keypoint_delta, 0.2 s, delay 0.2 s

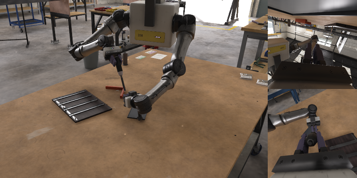R -83 452 1290, 43 46 -78, -87 0 -49, 27. L -27 619 1190, -48 23 85, -87 0 -49, 10. Base. Camera 705, 1 43 90, 100 -2 0

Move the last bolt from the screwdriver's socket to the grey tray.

R500500500476499487523499513 L500517501498466505498465505 B500500500
